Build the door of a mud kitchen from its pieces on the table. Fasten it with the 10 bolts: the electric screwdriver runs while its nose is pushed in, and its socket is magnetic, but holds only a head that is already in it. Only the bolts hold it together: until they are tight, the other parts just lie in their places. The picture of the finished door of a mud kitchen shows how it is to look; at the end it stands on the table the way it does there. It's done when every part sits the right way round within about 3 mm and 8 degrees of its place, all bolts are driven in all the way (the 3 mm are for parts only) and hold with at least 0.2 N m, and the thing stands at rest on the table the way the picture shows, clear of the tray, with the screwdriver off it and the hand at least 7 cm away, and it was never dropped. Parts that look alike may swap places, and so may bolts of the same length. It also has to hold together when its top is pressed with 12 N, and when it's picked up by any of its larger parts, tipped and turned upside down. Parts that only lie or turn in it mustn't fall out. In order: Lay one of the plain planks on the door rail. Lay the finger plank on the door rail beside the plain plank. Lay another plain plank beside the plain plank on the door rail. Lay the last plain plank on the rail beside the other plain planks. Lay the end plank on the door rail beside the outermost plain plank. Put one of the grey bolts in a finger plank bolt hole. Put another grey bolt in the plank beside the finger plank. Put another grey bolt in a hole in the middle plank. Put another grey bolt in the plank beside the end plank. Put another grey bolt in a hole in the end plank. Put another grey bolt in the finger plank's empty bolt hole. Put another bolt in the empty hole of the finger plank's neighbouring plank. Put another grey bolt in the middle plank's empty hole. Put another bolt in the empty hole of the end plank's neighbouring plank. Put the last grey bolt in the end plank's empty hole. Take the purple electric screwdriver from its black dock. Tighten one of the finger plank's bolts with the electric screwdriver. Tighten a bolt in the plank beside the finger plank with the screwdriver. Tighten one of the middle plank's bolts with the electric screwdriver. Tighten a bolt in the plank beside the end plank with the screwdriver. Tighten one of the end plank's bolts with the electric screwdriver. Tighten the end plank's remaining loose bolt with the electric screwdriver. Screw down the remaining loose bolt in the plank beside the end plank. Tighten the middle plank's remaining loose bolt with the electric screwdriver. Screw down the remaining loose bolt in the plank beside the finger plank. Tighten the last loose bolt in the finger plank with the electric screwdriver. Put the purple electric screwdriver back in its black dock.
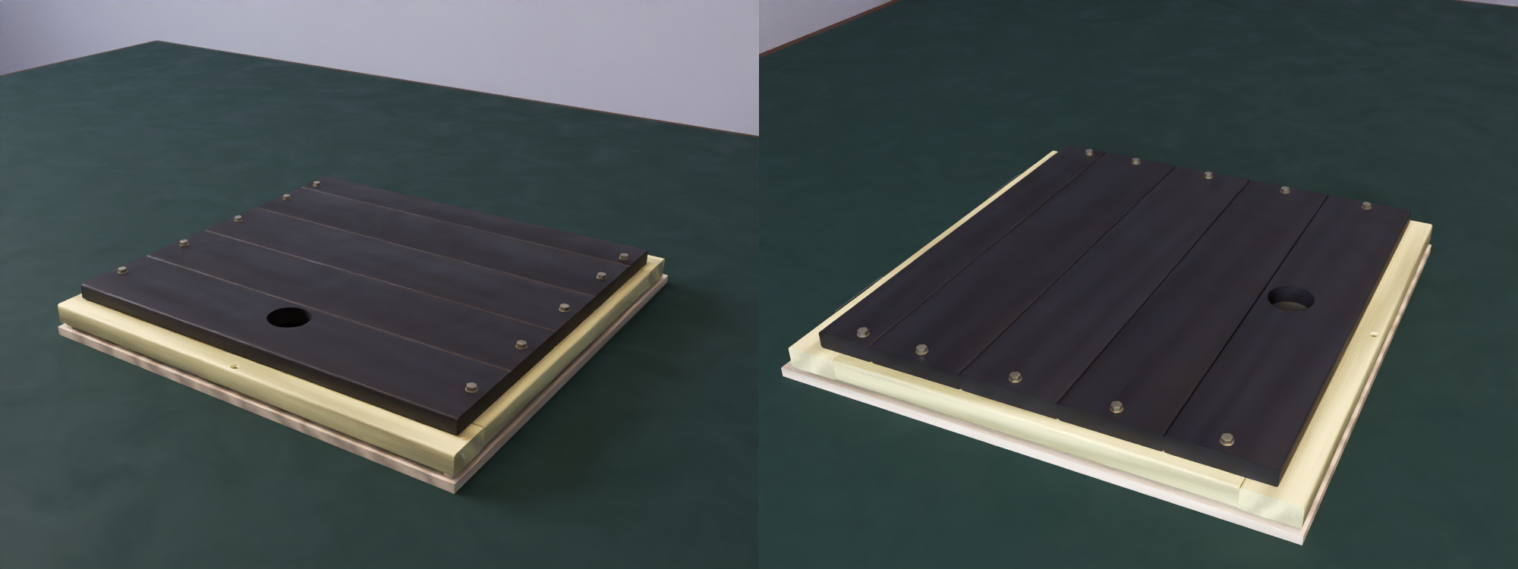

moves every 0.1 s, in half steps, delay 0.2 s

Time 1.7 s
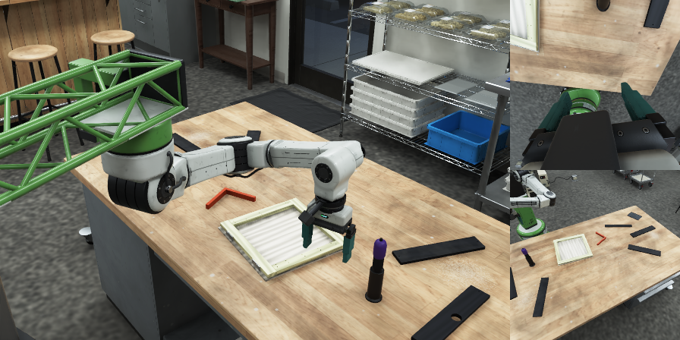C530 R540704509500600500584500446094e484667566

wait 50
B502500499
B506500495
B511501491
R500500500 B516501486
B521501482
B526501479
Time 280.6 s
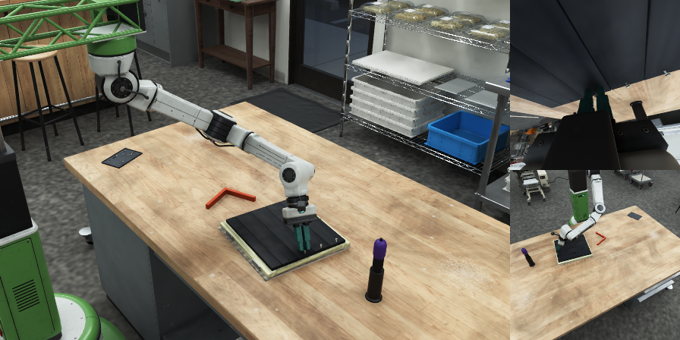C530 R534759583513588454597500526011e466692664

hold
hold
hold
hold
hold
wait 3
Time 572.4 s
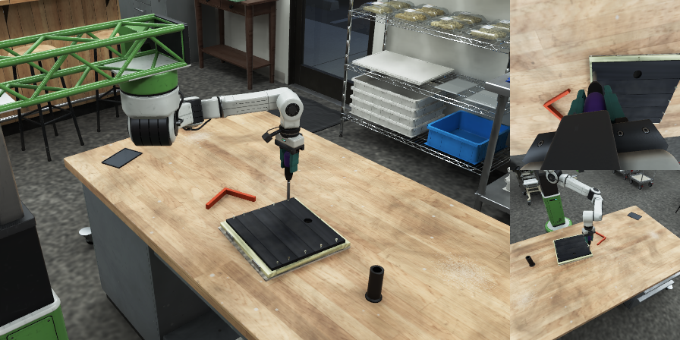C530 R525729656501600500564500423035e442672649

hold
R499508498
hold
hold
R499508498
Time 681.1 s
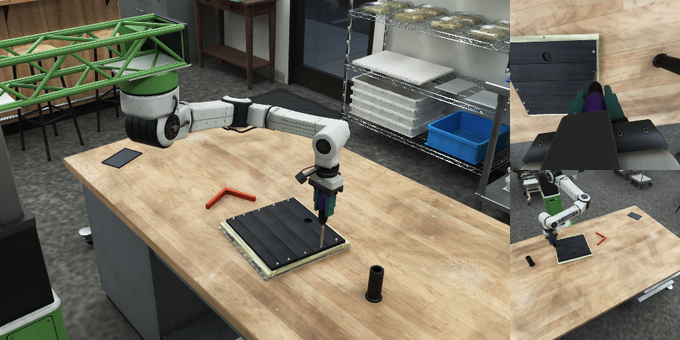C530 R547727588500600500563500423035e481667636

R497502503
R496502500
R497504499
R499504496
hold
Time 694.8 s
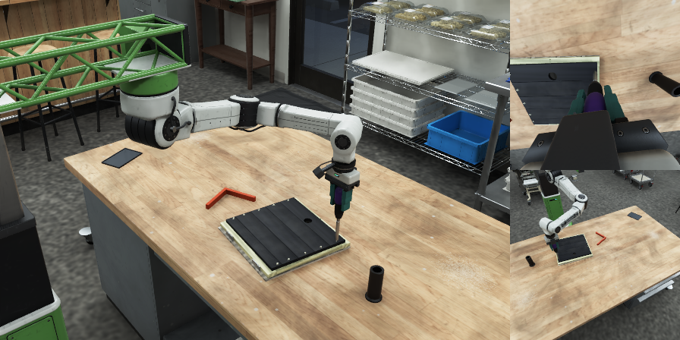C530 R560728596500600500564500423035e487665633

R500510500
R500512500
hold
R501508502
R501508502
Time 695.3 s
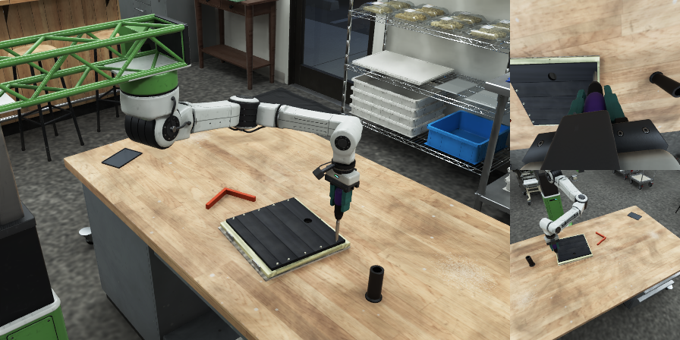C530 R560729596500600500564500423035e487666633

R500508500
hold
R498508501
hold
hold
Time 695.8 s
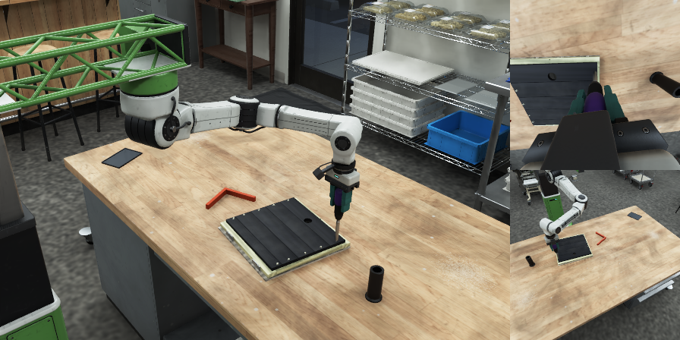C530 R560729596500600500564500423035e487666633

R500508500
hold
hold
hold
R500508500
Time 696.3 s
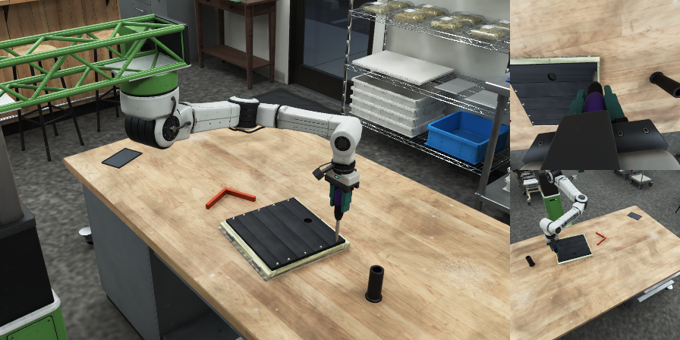C530 R560729596500600500564500423035e487666633

hold
R500508500
hold
hold
hold
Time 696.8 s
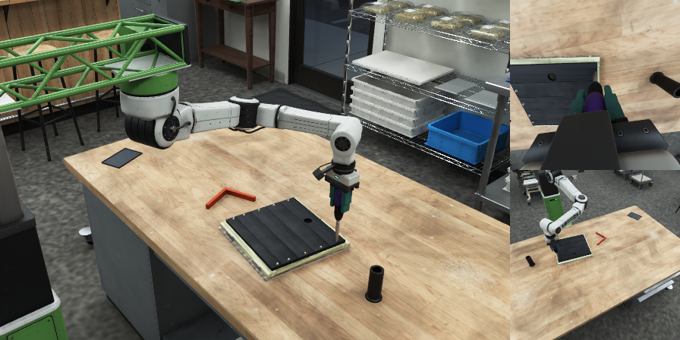C530 R560729596500600500564500423035e487666633

hold
hold
R500508500
hold
hold
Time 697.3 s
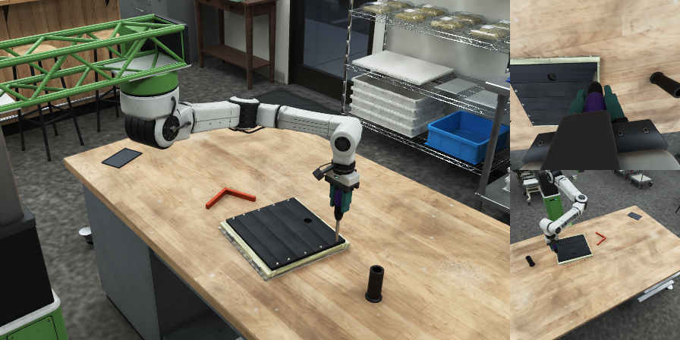C530 R560729596500600500564500423035e487666633

R498508501
hold
hold
R500508500
hold
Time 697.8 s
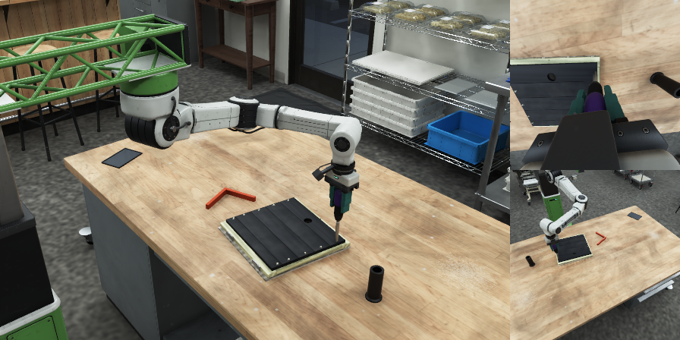C530 R560730596500600500564500423035e487666633

R500510500
hold
R498508501
hold
hold
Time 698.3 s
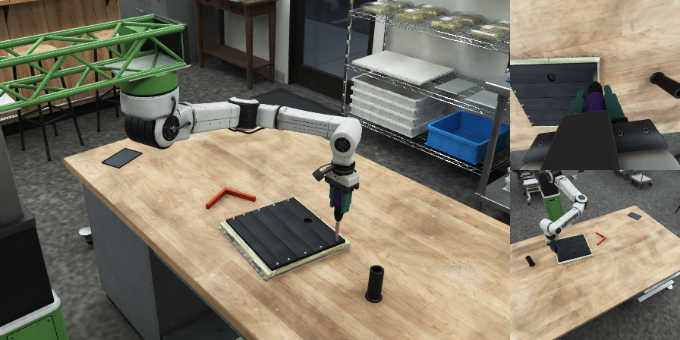C530 R560730596500600500564500423035e487667633

R500508500
hold
hold
R500508500
hold
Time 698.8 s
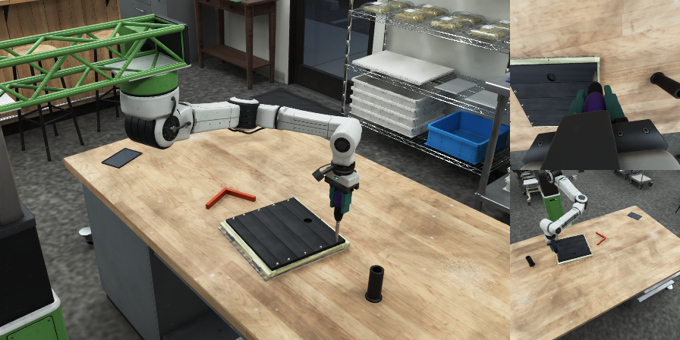C530 R560730596500600500564500423035e487667633

R498508501
R498508501
hold
hold
hold
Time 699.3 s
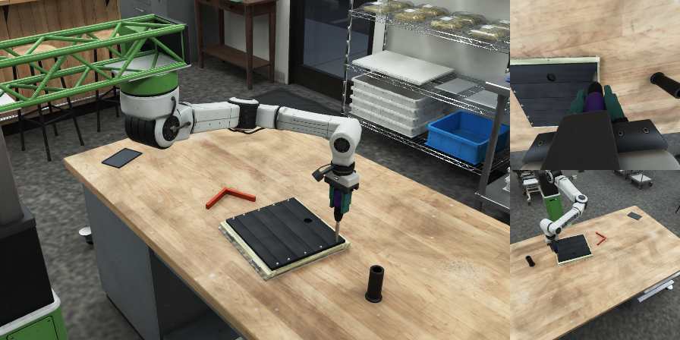C530 R560730596500600500564500423035e487667633

R498510501
hold
hold
hold
hold
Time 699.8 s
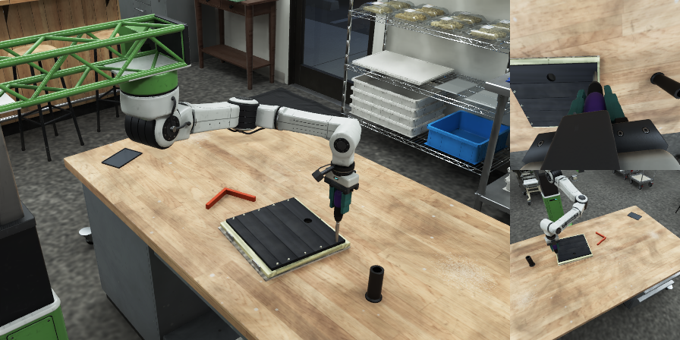C530 R560730596500600500564500423035e487667633

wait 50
R499506498
R499484498
R500460494
R507438478e516466498
R516426458
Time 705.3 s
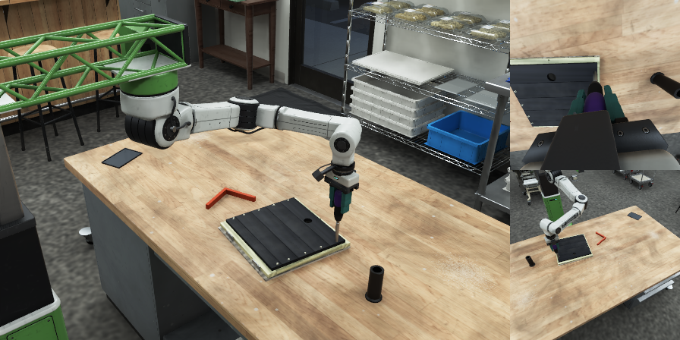C530 R560728596500600501564500423035e487665633

R527430435
R531442418
R535452406e561470445
R536460401
R537468399
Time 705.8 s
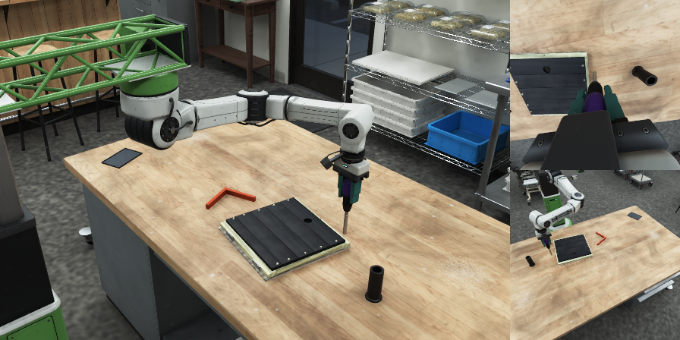C530 R566712580500600500564500423035e499657624

R535478399e559484429
R534484402
R532490409
R528494421
R522498438
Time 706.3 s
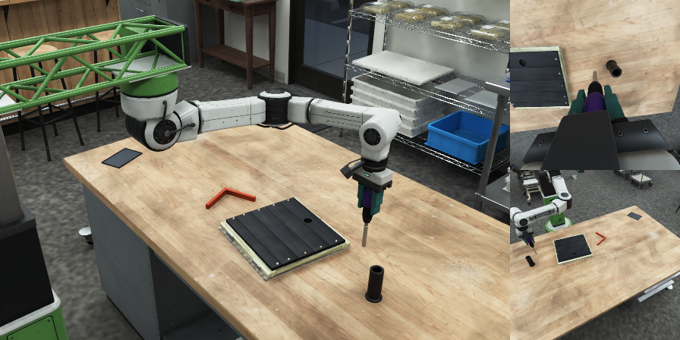C530 R575706556500600500564501423035e512653609

R515498460e516492464
R510498475
R504498488
hold
R500498500
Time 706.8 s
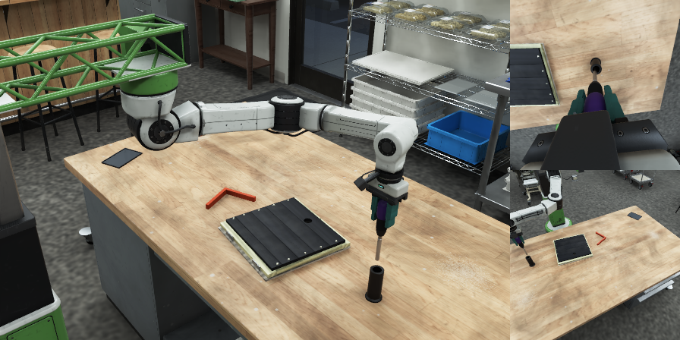C530 R580705542500600500564500423035e519652596

hold
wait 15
R500504500
R497522499
R497540499
R499554498
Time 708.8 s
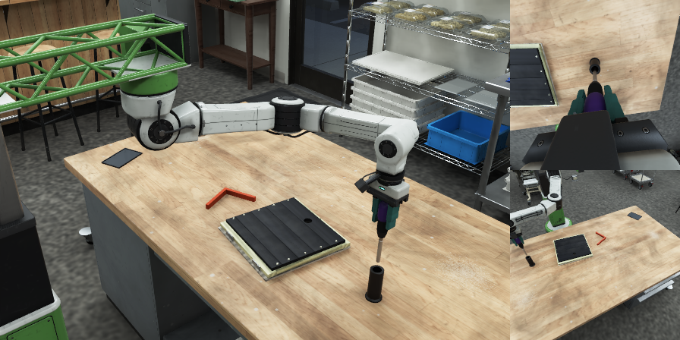C530 R580706541500600500564500423035e519652596

R502560499
R499564498e496530495
R500560500
R500552500
R500544500
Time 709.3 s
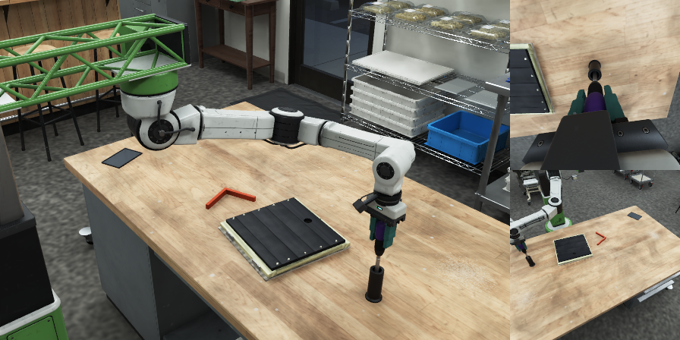C530 R580724541500600500564500423035e518661594

R500532500
R499524503
R498522501
R500520500
R500516500
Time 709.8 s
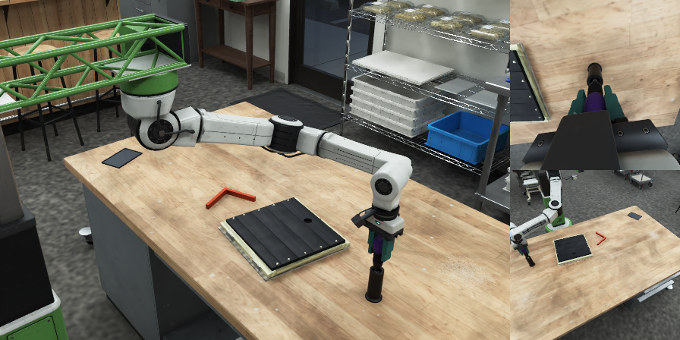C530 R580732541500600500564500423035e517666593

R500512500
hold
R500500500
hold
hold
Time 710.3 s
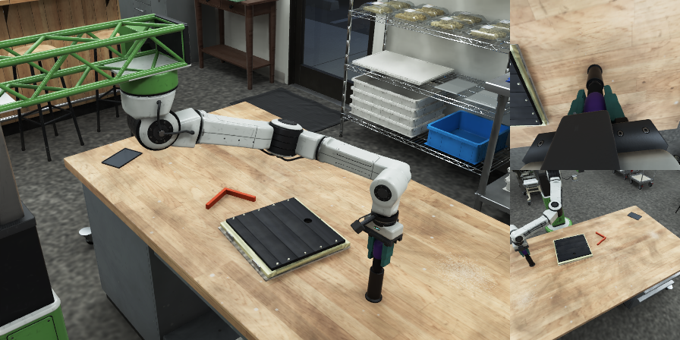C530 R580736541500600500564500423035e516668593

hold
hold
hold
R498498501500500500517
hold
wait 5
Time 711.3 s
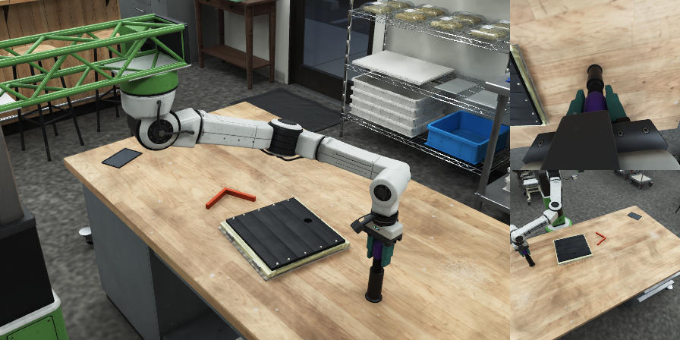C530 R580736541500600500564500423047e516668593

hold
R500496500500500500508
R500480500e503484503
R500458500
R500438500
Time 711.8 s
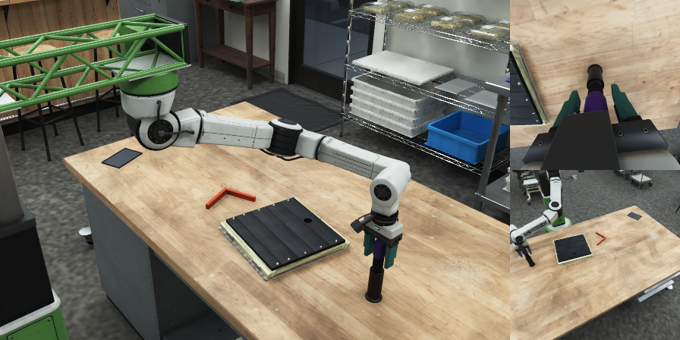C530 R580735541500600500564500423060e517667593

R498426501
R498422501
R500426500e507458506
R500440500
R499454498
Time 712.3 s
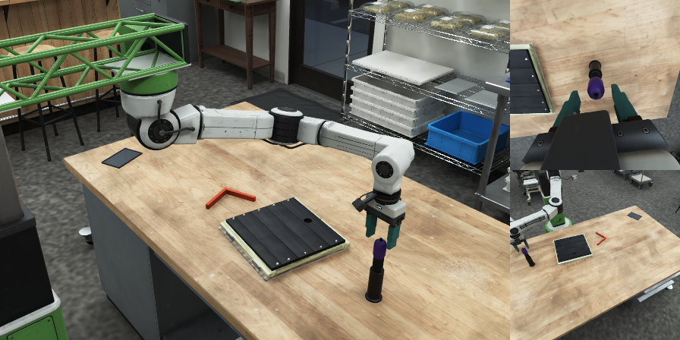C530 R580718542500600500564500423060e517660595

R499468498
R499480498
R500490500
hold
hold
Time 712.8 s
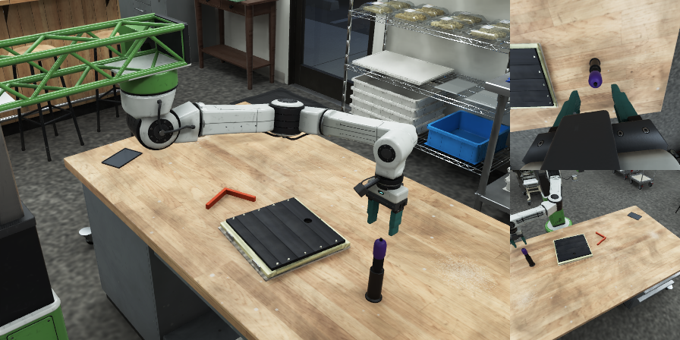C530 R580709541500600500564500423060e518654596

hold
hold
hold
hold
hold
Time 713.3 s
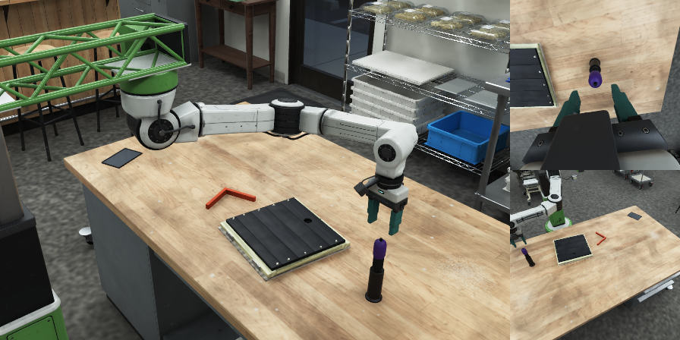C530 R580708542500600500564500423060e518654596

hold
hold
hold
hold
hold
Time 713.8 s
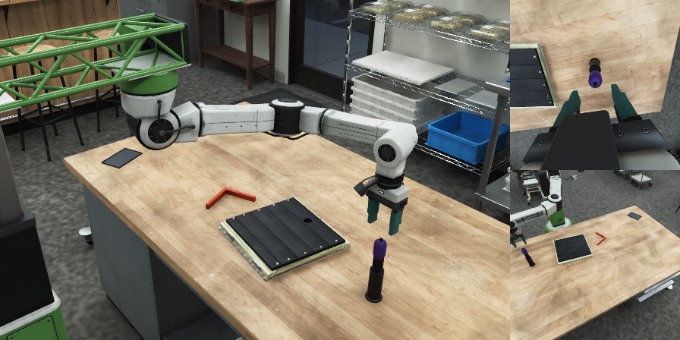C530 R580708542500600500564500423060e518654596

done
